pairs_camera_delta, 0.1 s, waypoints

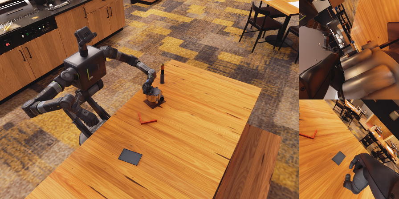R -369 160 1435, 2 74 68, 97 14 -18, 9, tips 18 30 107, 18 64 108, 7 44 74, -10 40 66, -21 39 60. L 4 -45 1873, 39 75 -53, 91 -25 32, 0, tips 18 -37 107, 20 -52 108, 7 -45 63, -10 -43 56, -22 -42 51. Base. Camera 1383, -2 -74 -67

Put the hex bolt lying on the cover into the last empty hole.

R: position x=+0 y=+0 z=+0 rotation rx=-0.1 ry=+0.3 rz=+0.3 grip=+1 thumb thumb_x=+0 thumb_y=-1 thumb_z=+0 index index_x=+0 index_y=+0 index_z=+0 middle middle_x=+0 middle_y=+0 middle_z=-1 ring ring_x=+0 ring_y=+0 ring_z=-1 little little_x=+0 little_y=+0 little_z=-1 | L: position x=+0 y=+2 z=+2 rotation rx=+0.3 ry=-0.3 rz=+0.3 thumb thumb_x=-1 thumb_y=-4 thumb_z=-3 index index_x=+1 index_y=+5 index_z=-3 middle middle_x=+0 middle_y=+0 middle_z=+0 ring ring_x=+0 ring_y=+0 ring_z=+0 little little_x=+1 little_y=+1 little_z=+1 | base forward=+0 left=+0 turn_left=+0.0
